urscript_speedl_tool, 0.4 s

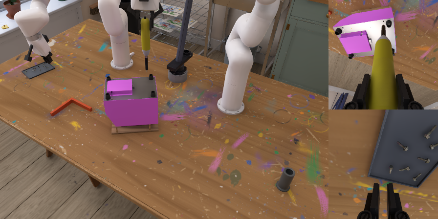R -624 867 1387, 14 97 19, -88 4 48, 10. L -67 495 1040, -2 96 -26, 100 1 -6, 33. Camera 928, 0 66 75, 100 -1 0

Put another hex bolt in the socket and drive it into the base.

speedl(in_tool([0.000, 0.014, 0.015, -0.02, -0.02, 0.06]), a=5) # right
rq_move(226) # right
speedl(in_tool([0.000, 0.000, 0.000, 0.00, 0.00, 0.00]), a=5) # left
rq_move(255) # left
